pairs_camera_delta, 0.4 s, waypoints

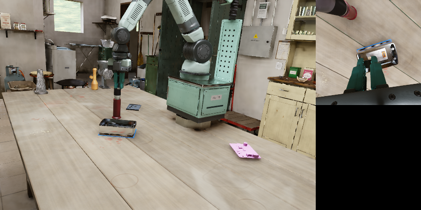R -180 -90 1093, -7 96 27, 99 11 -13, 14. Camera 420, 8 -96 -27

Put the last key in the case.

position x=-24 y=+102 z=-46 rotation rx=+0.3 ry=-6.8 rz=-1.8 grip=-4
